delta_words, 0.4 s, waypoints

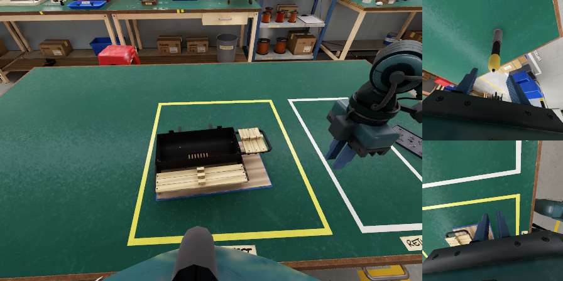R 271 343 284, -1 100 0, 14 0 -99, 17. L -669 208 270, -28 89 35, -77 0 -63, 64. Base. Camera 490, 0 71 71, 100 0 0

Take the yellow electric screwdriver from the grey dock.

R tipaway 0 L left 1 down 1 near 6 tipnear 1 tipright 1 B500500500
